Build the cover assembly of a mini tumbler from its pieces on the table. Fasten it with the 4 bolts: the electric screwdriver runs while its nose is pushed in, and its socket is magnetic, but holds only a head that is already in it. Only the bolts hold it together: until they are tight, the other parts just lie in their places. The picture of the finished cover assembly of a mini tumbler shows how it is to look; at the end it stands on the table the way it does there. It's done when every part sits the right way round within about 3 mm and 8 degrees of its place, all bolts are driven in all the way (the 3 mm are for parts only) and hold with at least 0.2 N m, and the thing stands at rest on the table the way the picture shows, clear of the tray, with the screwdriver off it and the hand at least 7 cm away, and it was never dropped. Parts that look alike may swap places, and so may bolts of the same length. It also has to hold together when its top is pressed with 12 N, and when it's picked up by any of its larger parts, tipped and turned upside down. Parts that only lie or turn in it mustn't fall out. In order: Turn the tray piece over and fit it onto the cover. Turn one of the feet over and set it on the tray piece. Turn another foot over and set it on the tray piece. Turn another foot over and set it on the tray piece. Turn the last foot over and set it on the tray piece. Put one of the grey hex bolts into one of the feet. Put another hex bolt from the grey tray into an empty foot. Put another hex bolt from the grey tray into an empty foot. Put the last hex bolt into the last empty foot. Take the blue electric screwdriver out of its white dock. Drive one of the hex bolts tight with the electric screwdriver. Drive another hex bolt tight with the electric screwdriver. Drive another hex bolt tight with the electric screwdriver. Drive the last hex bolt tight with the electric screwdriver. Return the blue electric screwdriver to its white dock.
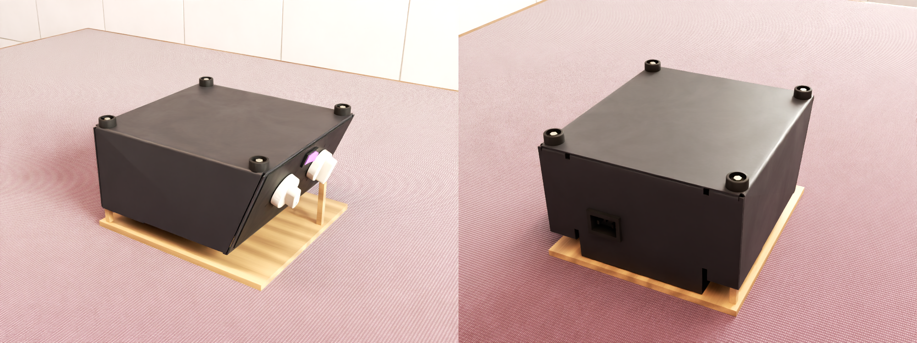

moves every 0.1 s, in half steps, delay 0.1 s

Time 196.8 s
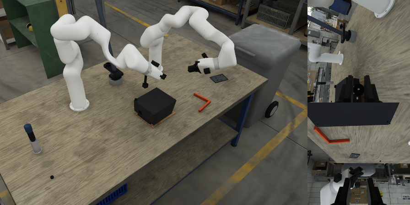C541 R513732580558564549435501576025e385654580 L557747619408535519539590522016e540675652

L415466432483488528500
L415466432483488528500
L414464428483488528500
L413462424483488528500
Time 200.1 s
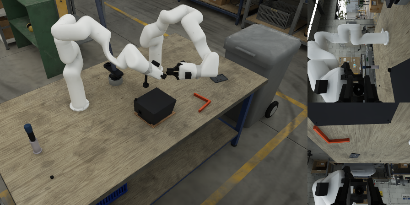C541 R514732581558564549435500576025e387654580 L523732590400501499501600499016e532671652

R516500514
R513498509
R508500506
hold
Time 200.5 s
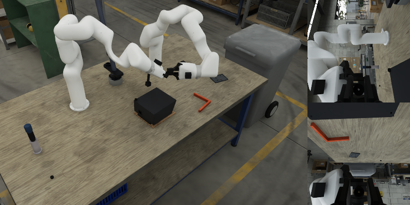C541 R517732584558565549435500576025e389654581 L523732590400501499501600499016e532671652

R502498499
R502500499500500500487
hold
R500500500
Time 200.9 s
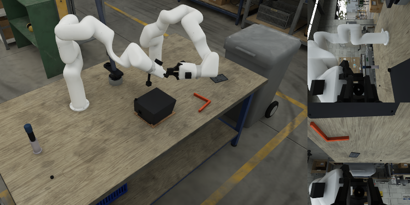C541 R518732584558565549435501576024e389654581 L523732590400501499501600499016e532671652

hold
hold
hold
R499500498500500500494
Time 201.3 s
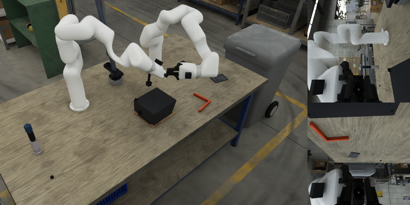C541 R518732584558564550435500576016e389654581 L523732590400502499502600499016e532671652

hold
hold
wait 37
L501500502498500501515
L501500502498500501509
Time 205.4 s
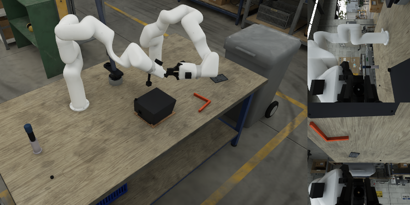C541 R518732584558564550435501576016e389654581 L523732590400501499501600499017e532671652

hold
hold
hold
R496500499 L505500503
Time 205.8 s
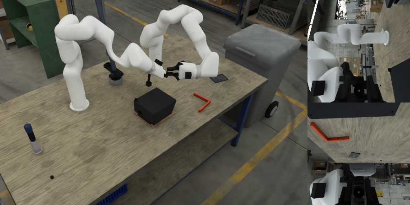C541 R517732584558565549435500576016e389654581 L523732590400501499501600499025e532671652

R489502491498500501500 L511500511502500499500
R482506478491500505500 L526506526503502497500
R478514465480498510500 L534512542507504494500
R477526452463494516500 L542518557510506491500
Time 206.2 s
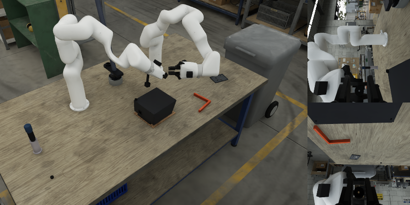C541 R514734580556569545434504575016e387654580 L528733595400503500503600501025e533671653

R478538442448492522500 L544520571513508488500
R478540435438490529500 L551524581516508483500
R480544433435488534500 L552526585519508480500
R479542431434488539500 L548530586519510480500
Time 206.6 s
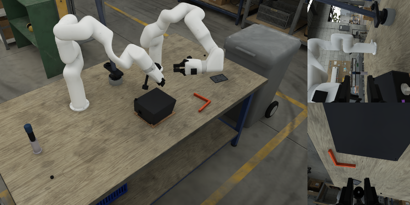C541 R510741567540590516427520566016e389654581 L537738611401513506514598512025e534669656

R479544431437486542500 L549532588519510480500
R479538429438484546500 L550530592519510480500
R479536429441486549500 L552528592519508480500
R480532433441486551500 L552532593519508478500
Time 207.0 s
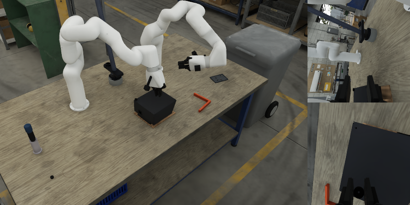C541 R506750553512597478415522548016e399656580 L547744629404524513527593524025e535668659

R482532432444486555500 L552536598519508478500
R483530438452488551500 L551532596519508478500
R486528448460492544500 L553532595519506478500
R491522465472494533500 L552530592518506476500
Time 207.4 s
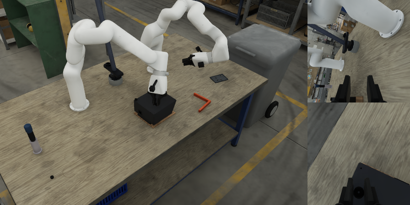C541 R503756540485583446406506535016e414663582 L557750649409535521541584536025e536667662

R494514479483496521500 L551532590518504476500
L553534589516504477500
R499502498497500503500 L553536589516504477500
L550536586516504477500
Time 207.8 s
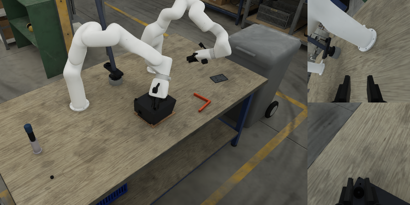C541 R503757537479577439406500533016e419665583 L568758670416547528555570545025e538667664

L555534587518504474500
L555534587516502475500
L554536585515502473500
L553534587515502473500
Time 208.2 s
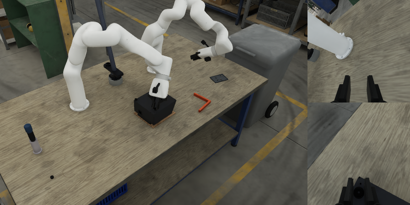C541 R502758537479576439406500533016e419665583 L577764686424555534564557552025e540668666

L552532583514502474500
L551534590514500474500
L552536592514500474500
L554536593514500474500
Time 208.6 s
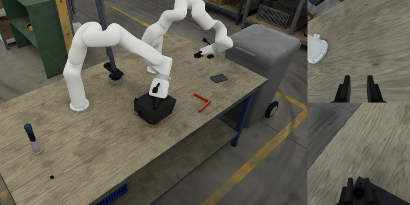C541 R502758537479577439406500533016e419665583 L587771704434563540572539557025e543669667

L556530591514498474500
L556528592511498472500
L559526594511498472500
L554528593511498472500
